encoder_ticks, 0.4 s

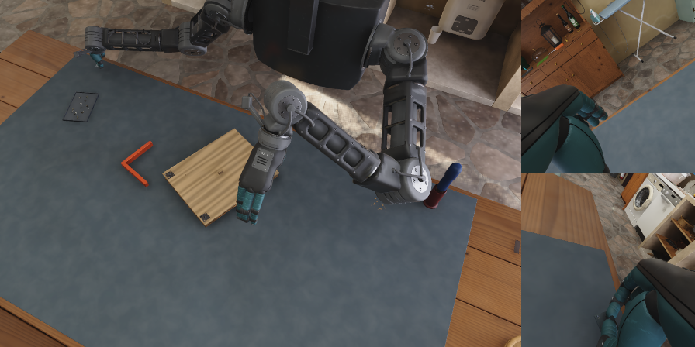R joints -20 32 65 70 -1 -73 64, 58 -867 36, 1 0 -100, -55 -83 0, 0, tips 17 38 106, 19 55 107, 7 45 65, -11 42 57. L joints 67 23 -46 114 41 -114 57, 517 73 416, 0 0 -100, -100 0 0, 96, tips 15 12 123, 21 -106 124, 4 -106 125, -13 -107 122. Torso joints 382. Base. Camera 903 277 1172, -49 -24 -84, -44 90 0
1821,2416,2791,2850,2036,1215,2771,0,17,38,106,19,55,107,7,45,65,-11,42,57,2810,2311,1520,3343,2513,748,2701,96,15,12,123,21,-106,124,4,-106,125,-13,-107,122,382,0,0,2048

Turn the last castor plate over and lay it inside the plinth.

1816,2407,2778,2867,2024,1222,2773,0,18,41,105,19,52,106,7,45,65,-11,42,57,2810,2311,1520,3343,2513,748,2701,96,15,12,123,21,-106,124,4,-106,125,-13,-107,122,382,0,0,2048
